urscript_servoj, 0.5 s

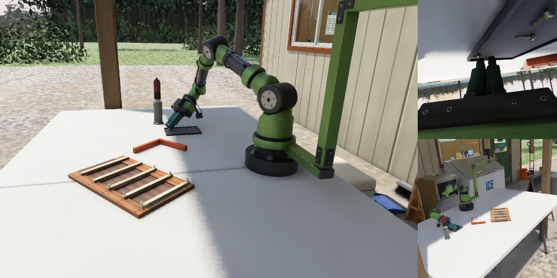R joints 61 61 -24 75 36 102 -172, 279 -416 24, 66 40 -64, -52 85 0, 6. Camera 393 787 382, -22 -92 -33, -97 22 2
servoj([1.0601, 1.0621, -0.4134, 1.3084, 0.6328, 1.7801, -2.9948])
rq_move(238)

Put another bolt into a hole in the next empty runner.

servoj([0.8808, 0.9157, -0.4811, 1.4604, 0.6440, 1.6467, -2.9047])
rq_move(254)
